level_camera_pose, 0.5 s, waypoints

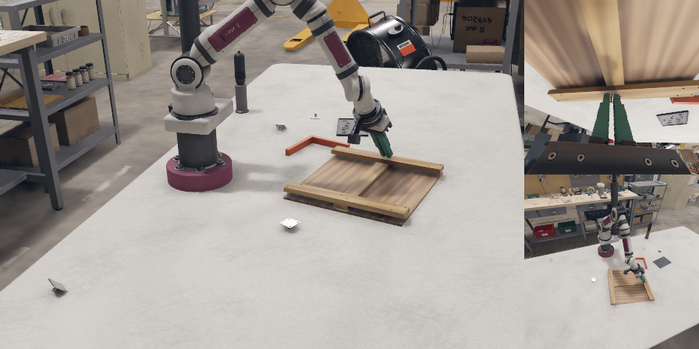R 301 609 1462, 39 83 39, -71 0 71, 6. Camera 1419, -1 41 91, 100 4 0
R575652616539583539429500571006

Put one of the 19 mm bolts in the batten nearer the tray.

R575654616539583540430500571000
